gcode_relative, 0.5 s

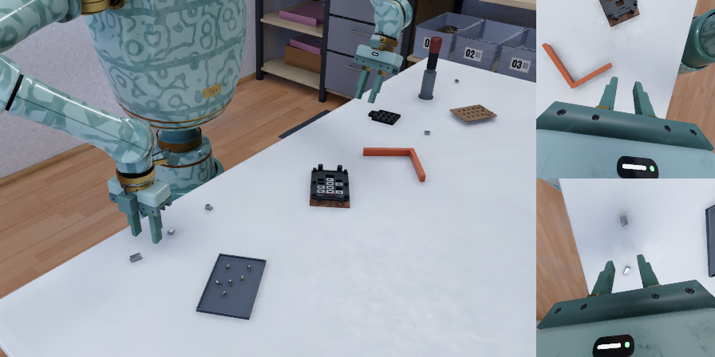R 326 -354 804, 0 0 -100, 97 26 0, 40. L 410 295 901, 0 -42 -91, -100 1 0, 28. Base. Camera 1016 -773 1446, -55 62 -55, 75 66 0

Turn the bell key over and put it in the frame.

T1 G91 G1 X2.8 Y-19.6 Z-6.3 A0.0 B0.1 C-17.5 S20.4
